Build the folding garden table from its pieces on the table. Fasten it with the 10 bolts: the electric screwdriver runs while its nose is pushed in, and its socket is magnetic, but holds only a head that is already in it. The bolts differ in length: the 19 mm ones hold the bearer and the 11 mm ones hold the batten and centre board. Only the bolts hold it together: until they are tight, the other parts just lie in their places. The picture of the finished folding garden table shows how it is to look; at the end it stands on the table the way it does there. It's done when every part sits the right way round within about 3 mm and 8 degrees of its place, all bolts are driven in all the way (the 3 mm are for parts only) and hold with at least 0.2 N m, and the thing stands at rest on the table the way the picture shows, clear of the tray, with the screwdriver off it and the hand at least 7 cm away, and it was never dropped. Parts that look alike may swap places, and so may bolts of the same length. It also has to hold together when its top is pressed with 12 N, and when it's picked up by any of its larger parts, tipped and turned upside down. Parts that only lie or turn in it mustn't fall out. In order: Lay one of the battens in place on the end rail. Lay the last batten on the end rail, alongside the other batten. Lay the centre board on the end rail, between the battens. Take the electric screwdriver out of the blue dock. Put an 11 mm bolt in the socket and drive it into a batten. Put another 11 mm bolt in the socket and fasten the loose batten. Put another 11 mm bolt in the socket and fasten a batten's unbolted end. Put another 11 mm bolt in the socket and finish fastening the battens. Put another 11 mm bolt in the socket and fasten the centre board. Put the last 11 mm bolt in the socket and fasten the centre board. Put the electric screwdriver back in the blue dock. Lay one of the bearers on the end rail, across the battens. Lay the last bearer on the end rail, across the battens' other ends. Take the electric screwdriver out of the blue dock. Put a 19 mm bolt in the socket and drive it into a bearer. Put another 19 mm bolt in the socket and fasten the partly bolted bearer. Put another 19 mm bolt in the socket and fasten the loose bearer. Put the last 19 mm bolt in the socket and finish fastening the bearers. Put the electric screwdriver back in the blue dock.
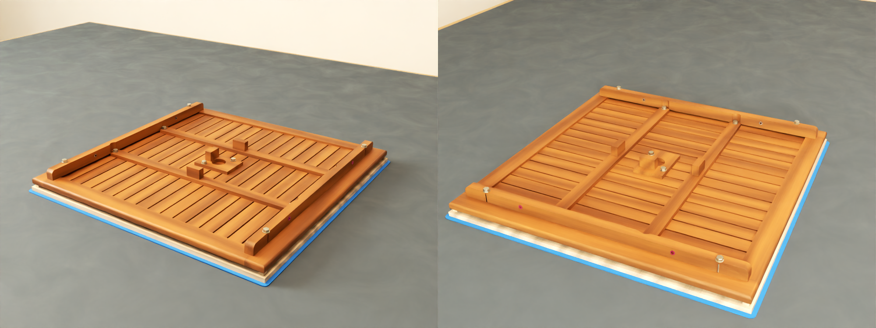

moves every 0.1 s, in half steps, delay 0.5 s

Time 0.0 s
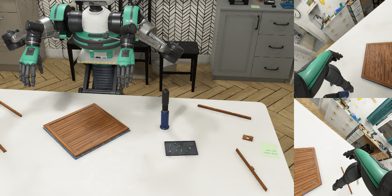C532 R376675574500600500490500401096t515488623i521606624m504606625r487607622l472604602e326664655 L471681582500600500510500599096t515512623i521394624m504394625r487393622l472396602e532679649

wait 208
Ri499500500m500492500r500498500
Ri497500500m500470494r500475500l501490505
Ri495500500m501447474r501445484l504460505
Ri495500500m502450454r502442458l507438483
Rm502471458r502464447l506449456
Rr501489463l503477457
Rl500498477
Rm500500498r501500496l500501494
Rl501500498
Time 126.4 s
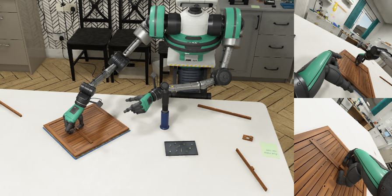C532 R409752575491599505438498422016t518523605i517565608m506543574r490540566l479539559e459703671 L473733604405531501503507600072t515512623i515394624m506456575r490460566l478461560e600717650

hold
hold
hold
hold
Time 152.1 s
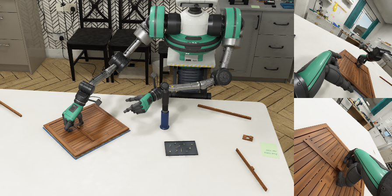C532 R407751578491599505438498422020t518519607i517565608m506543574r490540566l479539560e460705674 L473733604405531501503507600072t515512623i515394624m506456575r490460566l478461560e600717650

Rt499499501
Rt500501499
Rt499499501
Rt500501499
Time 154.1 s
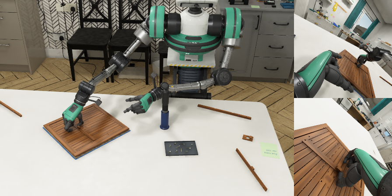C532 R407751578491599505438498422021t518518607i517565608m506543574r490540566l479539560e460705674 L473733604405531501503507600072t515512623i515394624m506456575r490460566l478461560e600717650

R499472502t500499501
Rt500501499
Rt500499500
R502500501t500501499
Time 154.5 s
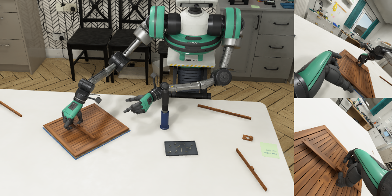C532 R407747579491599505438498422021t518519607i517565608m506543574r490540566l479539560e459705674 L473733604405531501503507600072t515512623i515394624m506456575r490460566l478461560e600717650

Rt500499501
Rt500501500
Rt500499501
Rt500501499
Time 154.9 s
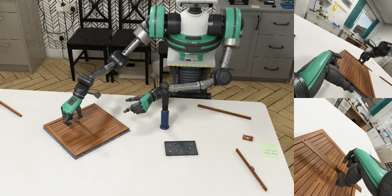C532 R407741579491599505438498422020t518519607i517565608m506543574r490540566l479539560e458703674 L473733604405531501503507600072t515512623i515394624m506456575r490460566l478461560e600717650

Rt500499500
R513496494
R549490484503498499500
R598478470t500501499
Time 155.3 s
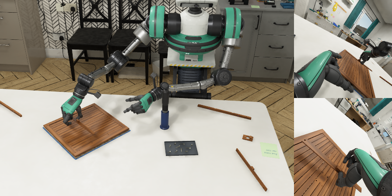C532 R407741579491599505438498422020t518519607i517565608m506543574r490540566l479539560e458703674 L473733604405531501503507600072t515512623i515394624m506456575r490460566l478461560e600717650

R640464464504498500500t500499501
R664452468t500501499
R663444479500502500500t500499501
R640448490497504498500t500501499
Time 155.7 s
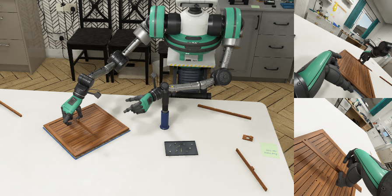C532 R407741579491599505438498422020t518519607i517565608m506543574r490540566l479539560e458704674 L473733604405531501503507600072t515512623i515394624m506456575r490460566l478461560e600717650

R597460498497504498500t500499501
R550478499t500501499
Rt500499500
R503498499t500501499
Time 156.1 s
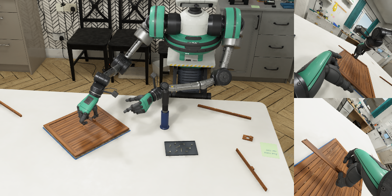C532 R432735572490599506439499421021t518518607i517565608m506543574r490540566l479539560e464707671 L473733604405531501503507600072t515512623i515394624m506456575r490460566l478461560e600717650

R499498502500500500500t500499501
Rt500501500
Rt500499501
R500500500t500501499
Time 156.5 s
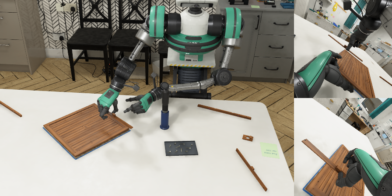C532 R453727571491599504437498423020t518519607i517565608m506543574r490540566l479539560e469710668 L473733604405531501503507600072t515512623i515394624m506456575r490460566l478461560e600717650

Rt500499500
hold
Rt500501499
Rt500499501
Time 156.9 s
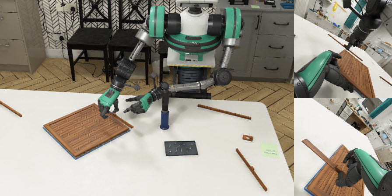C532 R453727571491600504437498423020t518519607i517565608m506543574r490540566l479539560e469710667 L473733604405531501503507600072t515512623i515394624m506456575r490460566l478461560e600717650

Rt500501499
Rt500499501
Rt500501499
Rt500499501
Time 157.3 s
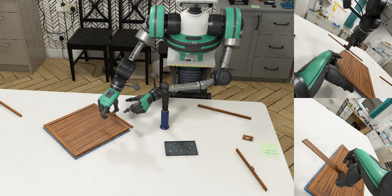C532 R453727571491599504437498423021t518518607i517565608m506543574r490540566l479539560e469710667 L473733604405531501503507600072t515512623i515394624m506456575r490460566l478461560e600717650

Rt500501499
Rt500499501
Rt500501499
Rt500499500
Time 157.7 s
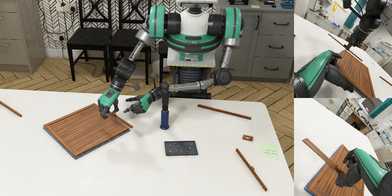C532 R453727571491599504437498423020t518519607i517565608m506543574r490540566l479539560e469710667 L473733604405531501503507600072t515512623i515394624m506456575r490460566l478461560e600717650

Rt500501499
Rt500499501
Rt500501500
Rt500499501
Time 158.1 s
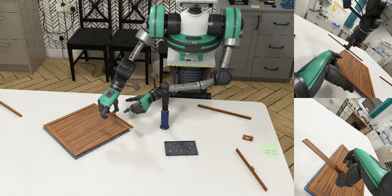C532 R453727571491599504437498423020t518519607i517565608m506543574r490540566l479539560e469710667 L473733604405531501503507600072t515512623i515394624m506456575r490460566l478461560e600717650

Rt500501499
Rt500499500
Rt500501499
hold
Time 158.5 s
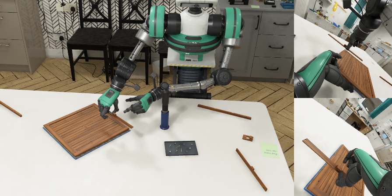C532 R453727571491599504437498423020t518519607i517565608m506543574r490540566l479539560e469710667 L473733604405531501503507600072t515512623i515394624m506456575r490460566l478461560e600717650

Rt500499501
Rt500499501
hold
Rt500501499
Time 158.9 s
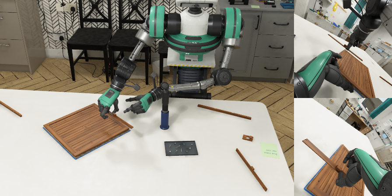C532 R453727571491599504437498423020t518519607i517565608m506543574r490540566l479539560e469710667 L473733604405531501503507600072t515512623i515394624m506456575r490460566l478461560e600717650

Rt500499500
Rt500501499
Rt500499500
Rt500501499
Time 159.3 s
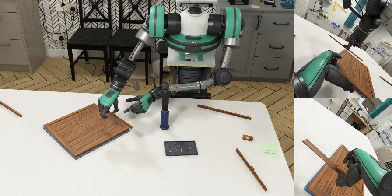C532 R453727571491599504437498423020t518519607i517565608m506543574r490540566l479539560e469710667 L473733604405531501503507600072t515512623i515394624m506456575r490460566l478461560e600717650

Rt500499501
Rt500501500
Rt500499501
Rt500501499
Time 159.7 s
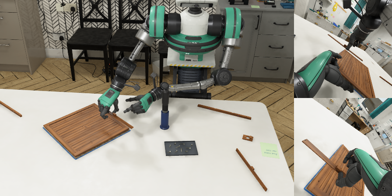C532 R453727571491599504437498423020t518519607i517565608m506543574r490540566l479539560e469710667 L473733604405531501503507600072t515512623i515394624m506456575r490460566l478461560e600717650

Rt500499500
L506488499499498497500e507492485
Rt500501500 L513472499499494494500e516480465
Rt500499501 L524446496500488488500e523460439
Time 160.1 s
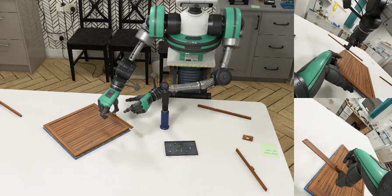C532 R453727571491599504437498423020t518519607i517565608m506543574r490540566l479539560e469710667 L473733604405531501503507600072t515512623i515394624m506456575r490460566l478461560e600717650

Rt500501499 L533424497502482482500e522444426
Rt500499500 L540408497502478475500
Rt500501499 L546404499501478472500e508442443
Rt500499501 L554402501506482473500
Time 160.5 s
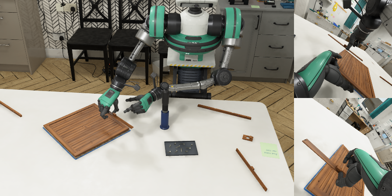C532 R453727571491599504437498423020t518519607i517565608m506543574r490540566l479539560e469710667 L473733604405531501503507600072t515512623i515394624m506456575r490460566l478461560e601717650

Rt500501499 L561406501508484472500e509448456
Rt500499501 L570410502510488473500
Rt500501499 L573412505510490473500
Rt500499501 L579420506511494476500e522462474
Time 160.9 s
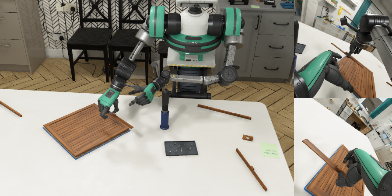C532 R453727571491599504437498423020t518519607i517565608m506543574r490540566l479539560e469710667 L479719602410541490492507599072t515512623i515394624m506456575r490460566l478461560e605708637

Rt500501499 L583428508511500479500
Rt500499500 L589438505510506480500
Rt500501499 L593446503509510482500e557476482
Rt500499501 L595454497505516484500
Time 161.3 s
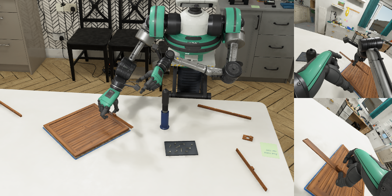C532 R453727571491600504437498423020t518519607i517565608m506543574r490540566l479539560e469710667 L492701602420558482481505598072t515512623i515394624m506456575r490460566l478461560e607698629

Rt500501500 L596460491503522488500
Rt500499501 L590470482499528494500
Rt500501499 L578480475494532498500
Rt500499500 L561490468489534502500e589516532
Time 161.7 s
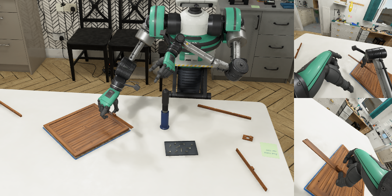C532 R453727571491600504437498423020t518519607i517565608m506543574r490540566l479539560e469710667 L509687604430570486481500598072t515512623i515394624m506456575r490460566l478461560e613692624

L546494463486534507500
L535498461484534511500
Rt500501499 L530500457482532512500
Rt500499501 L524500456480530513500
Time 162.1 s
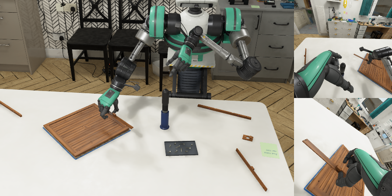C532 R453727571491600504437498423020t518519607i517565608m506543574r490540566l479539560e469710667 L528680603435576497494500600072t515512623i515394624m506456575r490460566l478461560e630690624

Rt500501500 L515500455479530515500
Rt500499501 L509504456479530515500
Rt500501499 L508504458479530515500
Rt500499500 L507506459479528515500
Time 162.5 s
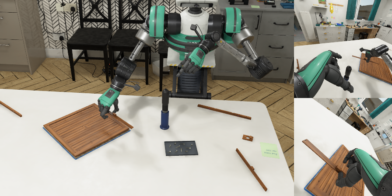C532 R453727571491600504437498423021t518518607i517565608m506543574r490540566l479539560e469710667 L537678597433574505515507599072t515512623i515394624m506456575r490460566l478461560e646692630

Rt500501499 L508504458480526516500
Rt500499501 L506504466482522512500
Rt500501499 L504502476487516508500
Rt500499500 L502500489492510505500
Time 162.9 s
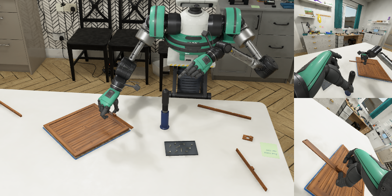C532 R453727571491600504437498423020t518519607i517565608m506543574r490540566l479539560e469710667 L541678588428568511537525590072t515512623i515394624m506456575r490460566l478461560e653694635

Rt500501499 L502500497
Rt500499501
Rt501501500 L500500500
Rt500499501
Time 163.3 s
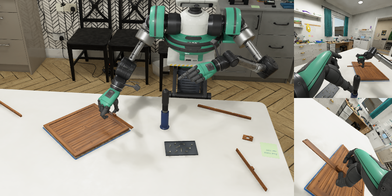C532 R453727571491599504437498423020t518519607i517565608m506543574r490540566l479539560e469710667 L542679580424563516549540577072t515512623i515394624m506456575r490460566l478461560e653695636

Rt500501499
Rt500499500
Rt500501499
Rt500499501 B500499500
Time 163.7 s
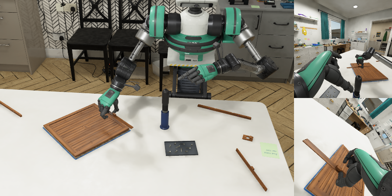C532 R453727571491599504437498423020t518519607i517565608m506543574r490540566l479539560e469710667 L543679578423562517552544573072t515512623i515394624m506456575r490460566l478461560e652696636

Rt500501500 B500494500
Rt500499501 B500486500
Rt500501499 B499476500
Rt500499500 B499468500
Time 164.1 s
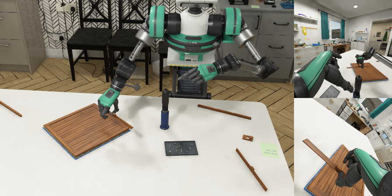C532 R453727571491599504437498423020t518519607i517565608m506543574r490540566l479539560e469710667 L542679578423562517552544574072t515512623i515394624m506456575r490460566l478461560e652696636

B499460500
B499453501
B499447501
Rt500501499 B499442501
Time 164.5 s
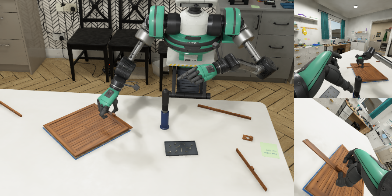C532 R453726571491599504437498423020t518519607i517565608m506543574r490540566l479539560e467710668 L542679578423562517551544574072t515512623i515394624m506456575r490460566l478461560e650696636

Rt499499500 B499438500
Rt500501499 B499435500
Rt499499501 B499435500
Rt500501500 B498435500
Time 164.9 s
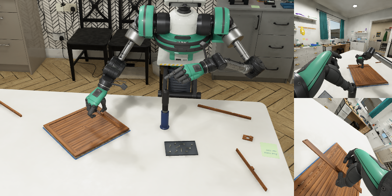C532 R436727573491599504437498423021t518518607i517565608m506543574r490540566l479539560e452710670 L525679580423562517552544574072t515512623i515394624m506456575r490460566l478461560e635696638

Rt500499501 B498436500
Rt500501499 B499439501
Rt500499500 B499443501
Rt500501499 B499448500
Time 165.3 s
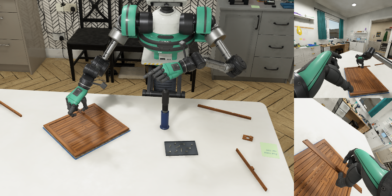C532 R415727575491599504437498422021t518518607i517565608m506543574r490540566l479539560e428710672 L504679583423562517551544574072t515512623i515394624m506456575r490460566l478461560e611696641

Rt500499501 B499454500
Rt501501499 B499462500
Rt500499501 B499470500
Rt501501499 B500479500
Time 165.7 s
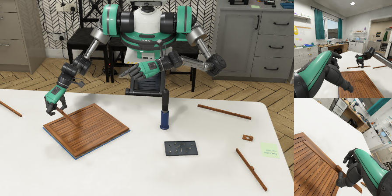C532 R387727579491600504437498422021t518518607i517565608m506543574r490540566l479539560e403710675 L476679586423562517551544574072t515512623i515394624m506456575r490460566l478461560e585696644

Rt500499501 B500488500
Rt501501499
Rt500499501
Rt500501499
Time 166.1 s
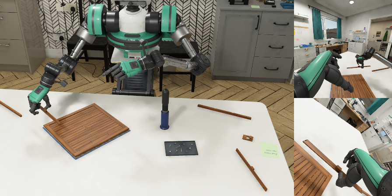C532 R368727581491600504437498422021t518518607i517565608m506543574r490540566l479539560e384710677 L457679588424562516551544574072t515512623i515394624m506456575r490460566l478461560e567696646

Rt499499500
Rt499501499
Rt499499501
Rt500501500
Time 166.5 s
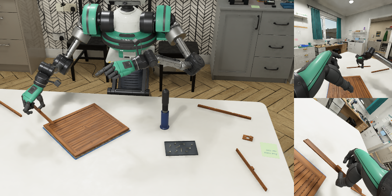C532 R362727581491600504437498422020t518519607i517565608m506543574r490540566l479539560e378710678 L451679589424562517552544574072t515512623i515394624m506456575r490460566l478461560e561696647

Rt500499501
Rt500501499
Rt500499500
hold
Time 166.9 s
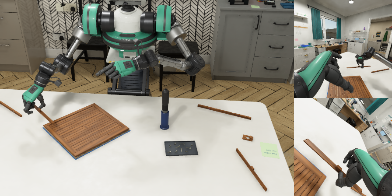C532 R362727582491599504437498422020t518519607i517565608m506543574r490540566l479539560e378710678 L451679589423562517551544574072t515512623i515394624m506456575r490460566l478461560e561696647

Rt500501500
Rt500499501
Rt500501499
Rt500499500
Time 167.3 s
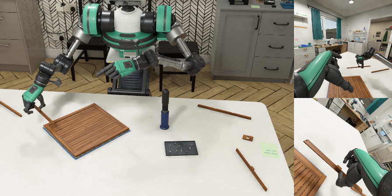C532 R362727582491599504437498422020t518519607i517565608m506543574r490540566l479539560e378710678 L451679589423562517551544574072t515512623i515394624m506456575r490460566l478461560e561696647

hold
Rt500501500
Rt500499501
Rt500501499
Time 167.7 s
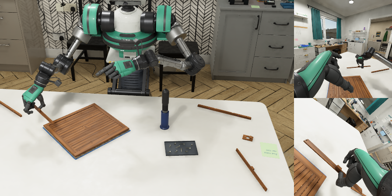C532 R362727582491599504437498422020t518519607i517565608m506543574r490540566l479539560e378710678 L451679589423562517551544574072t515512623i515394624m506456575r490460566l478461560e561696647

Rt500499500
hold
Rt501501500
Rt500499501
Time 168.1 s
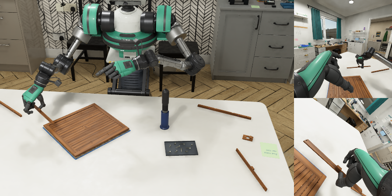C532 R362727582491599504437498422021t518518607i517565608m506543574r490540566l479539560e378710678 L451679589423562517551544574072t515512623i515394624m506456575r490460566l478461560e561696647

Rt500501499
Rt500499500
hold
Rt500501500
